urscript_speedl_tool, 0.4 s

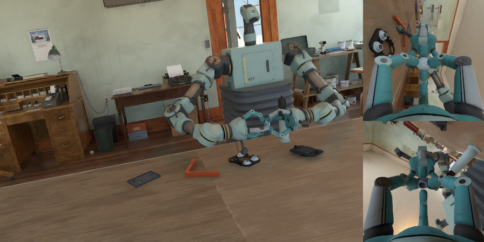R 286 348 1125, 99 1 16, -16 0 99, 23, tips 0 -20 133, 16 9 132, -17 9 132. L 287 347 1125, -99 0 -13, 6 -86 -50, 22, tips 0 18 131, 17 -9 131, -17 -10 131. Base. Camera 1247, -4 24 97, 99 15 0

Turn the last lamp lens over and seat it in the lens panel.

speedl(in_tool([-0.003, -0.005, 0.011, -0.02, 0.03, 0.00]), a=5) # right
rq_move(214) # right
set_thumb([0.000, 0.000, 0.000]) # right
set_index([0.000, 0.000, 0.000]) # right
set_middle([0.000, 0.000, 0.000]) # right
speedl(in_tool([0.000, 0.000, 0.000, 0.00, 0.00, 0.00]), a=5) # left
rq_move(243) # left
set_thumb([0.000, 0.000, 0.000]) # left
set_index([0.000, 0.000, 0.000]) # left
set_middle([0.000, 0.000, 0.000]) # left
set_base([0.000, 0.000, 0.000])
